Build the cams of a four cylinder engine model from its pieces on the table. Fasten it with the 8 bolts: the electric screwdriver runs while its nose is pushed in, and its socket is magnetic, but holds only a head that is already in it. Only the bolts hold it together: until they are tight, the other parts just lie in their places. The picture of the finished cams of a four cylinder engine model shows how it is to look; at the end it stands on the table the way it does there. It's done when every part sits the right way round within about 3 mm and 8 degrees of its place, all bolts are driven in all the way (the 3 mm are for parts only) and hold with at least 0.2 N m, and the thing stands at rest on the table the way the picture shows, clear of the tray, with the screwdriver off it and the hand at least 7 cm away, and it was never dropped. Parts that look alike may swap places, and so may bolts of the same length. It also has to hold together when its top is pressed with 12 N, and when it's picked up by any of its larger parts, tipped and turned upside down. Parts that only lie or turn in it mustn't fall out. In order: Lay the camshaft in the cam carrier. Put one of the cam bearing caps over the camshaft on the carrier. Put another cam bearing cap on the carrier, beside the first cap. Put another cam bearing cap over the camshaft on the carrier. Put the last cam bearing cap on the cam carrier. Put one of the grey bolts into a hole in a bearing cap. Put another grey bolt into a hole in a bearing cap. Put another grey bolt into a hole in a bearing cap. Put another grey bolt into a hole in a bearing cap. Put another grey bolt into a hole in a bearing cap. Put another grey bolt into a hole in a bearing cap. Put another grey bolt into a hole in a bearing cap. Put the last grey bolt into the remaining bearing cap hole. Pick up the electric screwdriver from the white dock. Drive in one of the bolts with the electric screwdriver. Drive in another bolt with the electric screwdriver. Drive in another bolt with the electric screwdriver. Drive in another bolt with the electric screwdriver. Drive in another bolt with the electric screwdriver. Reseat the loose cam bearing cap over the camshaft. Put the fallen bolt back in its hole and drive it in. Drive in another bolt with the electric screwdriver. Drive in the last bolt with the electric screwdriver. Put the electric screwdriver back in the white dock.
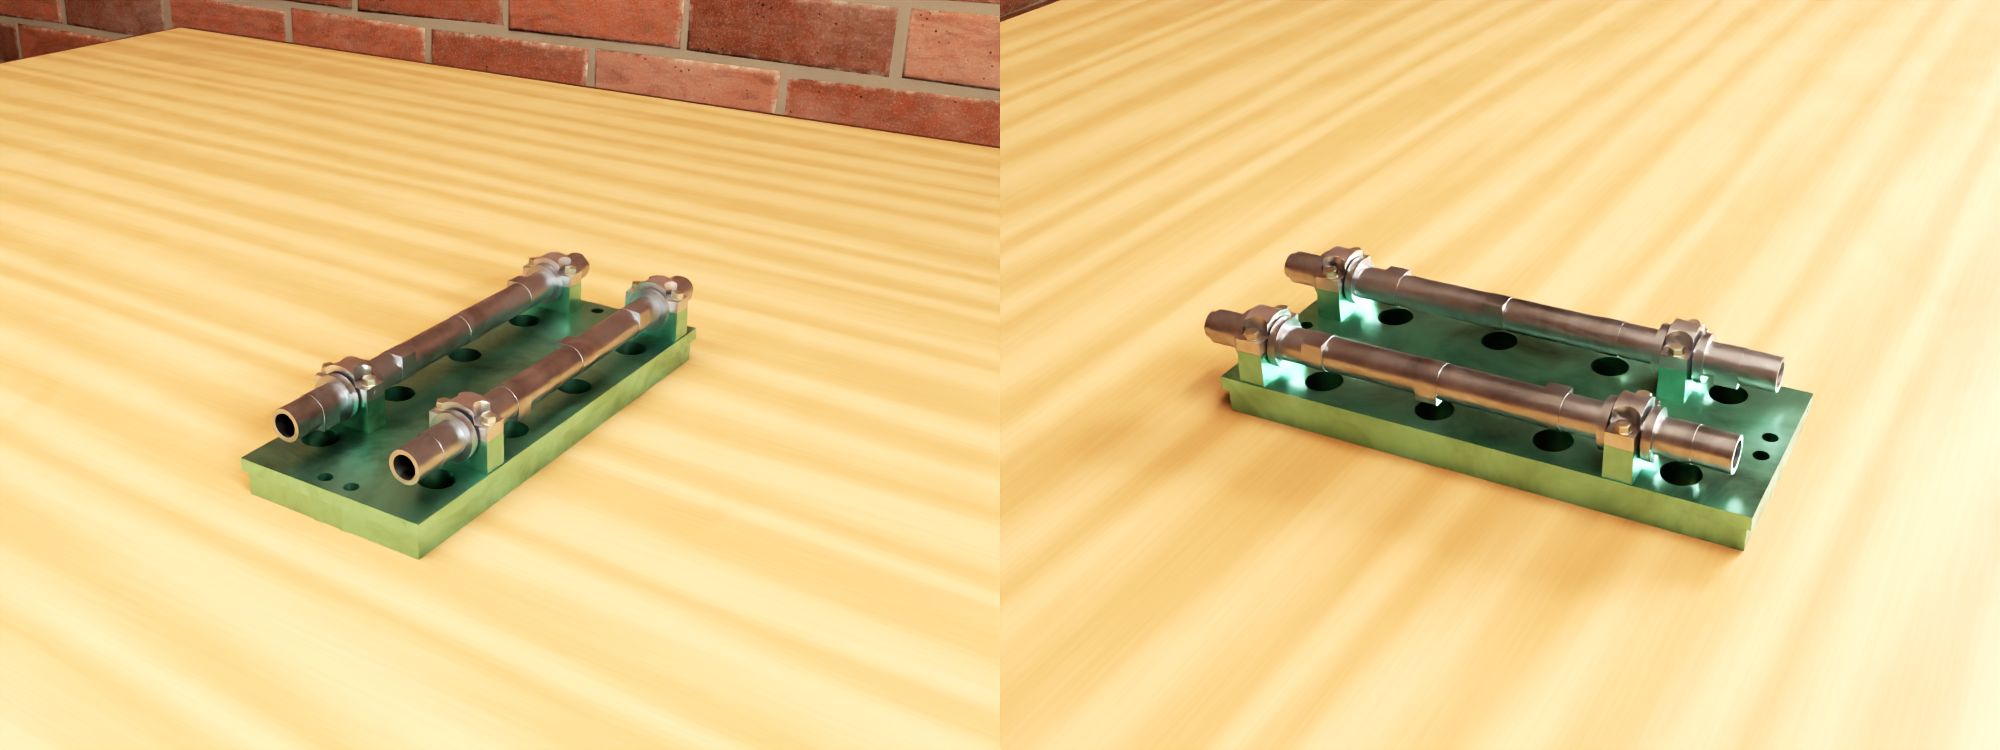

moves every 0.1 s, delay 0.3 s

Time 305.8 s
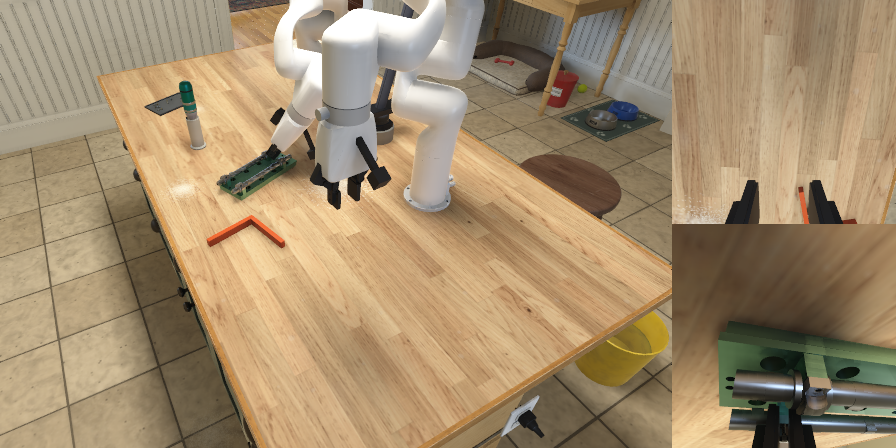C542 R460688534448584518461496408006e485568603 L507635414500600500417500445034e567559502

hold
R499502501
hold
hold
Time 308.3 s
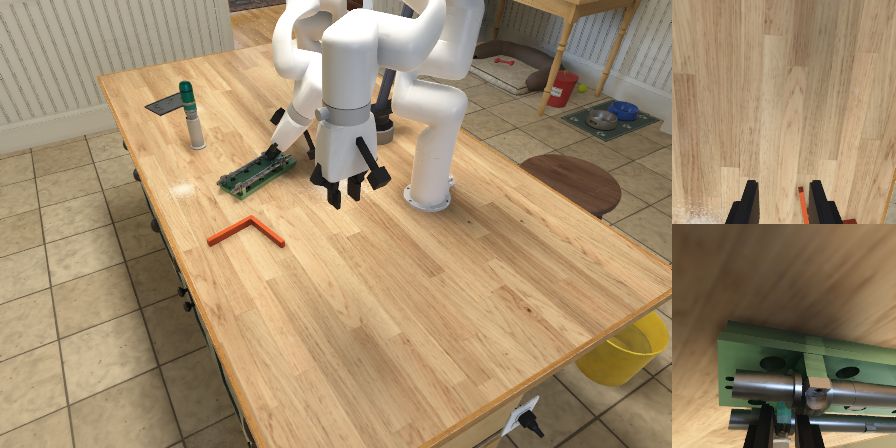C542 R460688534448583518461496408015e482568603 L507635414500600500417500445034e567559502

hold
hold
hold
hold
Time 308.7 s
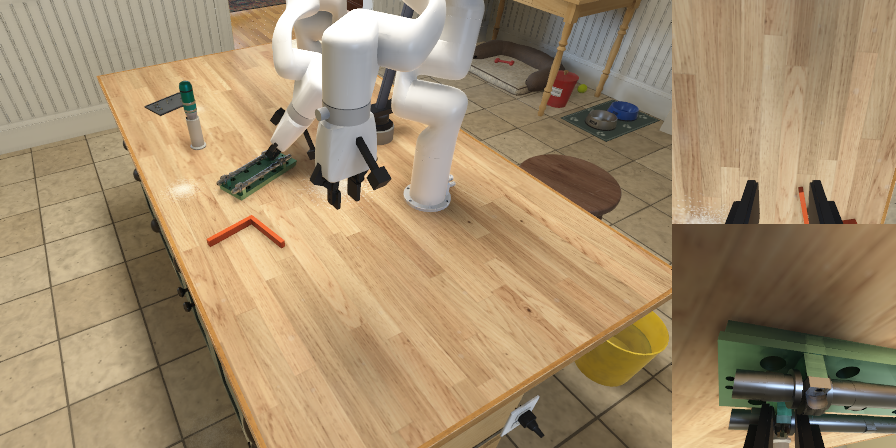C542 R460688534448583518461496408015e482568603 L507635414500600500417500445034e567559502

hold
hold
hold
hold
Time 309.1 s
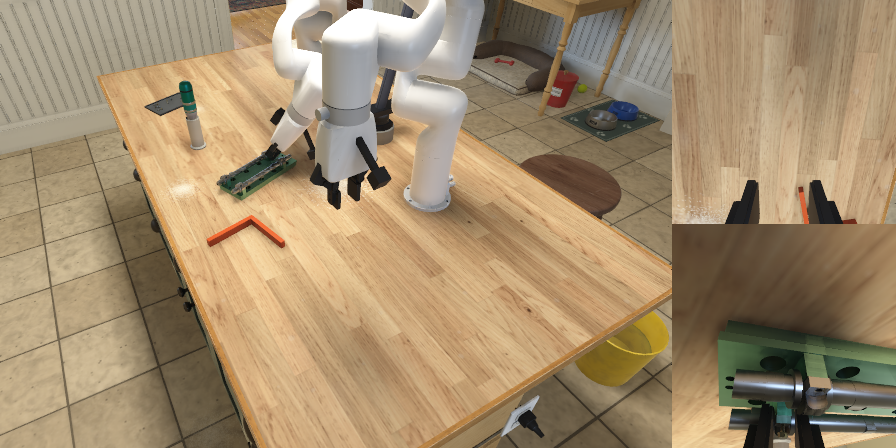C542 R460688534448583518461496408015e482568603 L507635414500600500417500445034e567559502

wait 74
R500499500
R500497500
R499494500
R498490501499501500500
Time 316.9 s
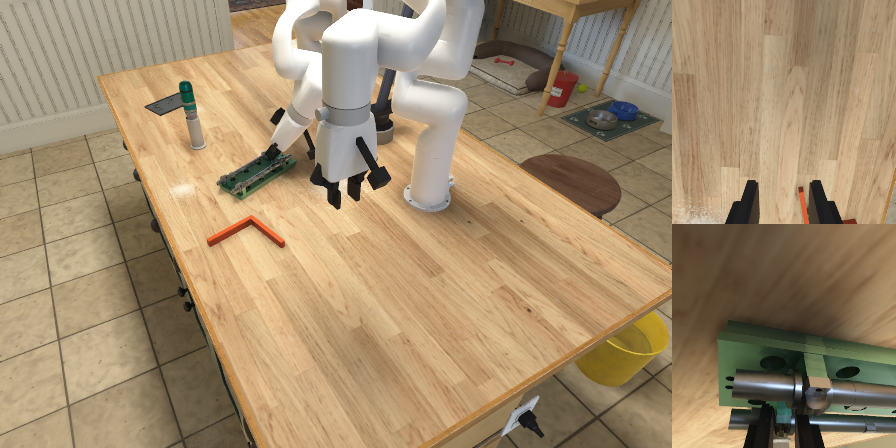C542 R460688534448583518461496408015e482568603 L507635414500600500417500445034e567559502

R496486504498503499500
R493481507496505499500
R488477511494507499500
R484475514493509499500
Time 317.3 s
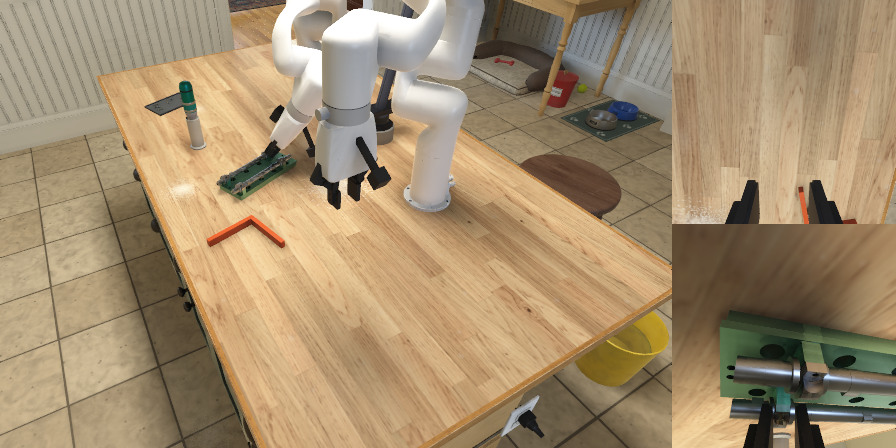C542 R459685534448583518461495408015e482567605 L507635414500600500417500445034e567559502

R479475517491512499500
R477477520490514498500
R476479521489514498503
R476481521489514498500
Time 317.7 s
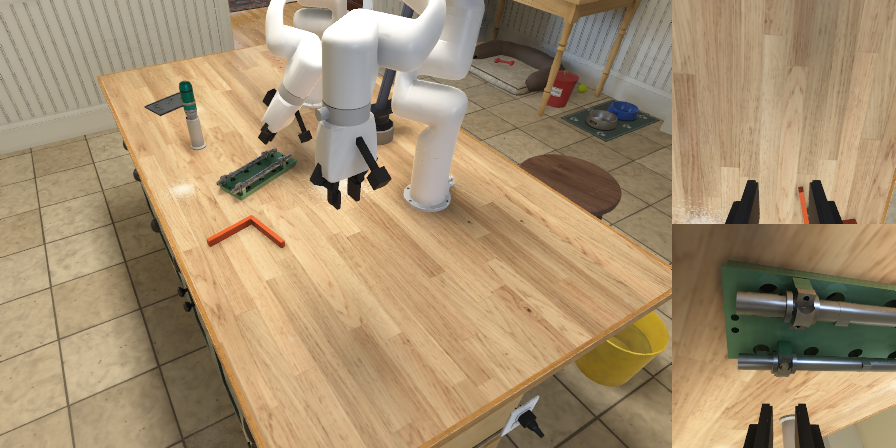C542 R454676538451586516451488413015e482562616 L507635414500600500417500445034e567559502

R475482521489515499500
R475484522489515499496
R476486521489514499495
R474487521489515499500
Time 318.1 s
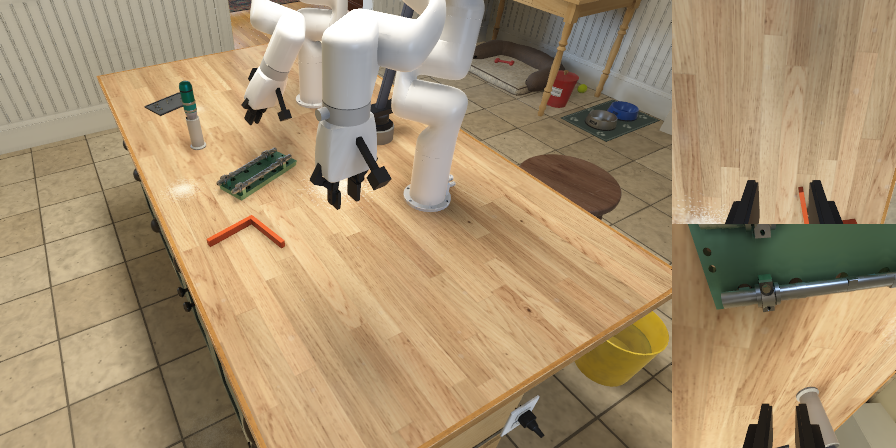C542 R446667547455589512436477426016e484559632 L507635414500600500417500445034e567559502

R476490521489514499505
R476490522489515499500
R475491522489515499500
R476493520489514500500
